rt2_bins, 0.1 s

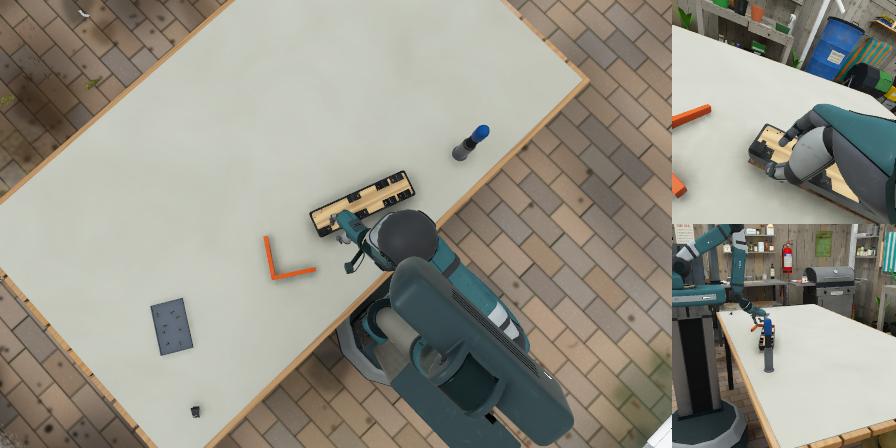R 15 410 84, -31 17 -93, 37 93 4, 18, tips 15 24 124, 16 70 126, 6 43 74. Base. Camera -79 325 1386, 8 8 -99, 72 -70 1

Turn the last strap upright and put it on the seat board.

0 127 128 128 128 128 128 207 128 128 128 128 128 128 128 128 128 128 128 129
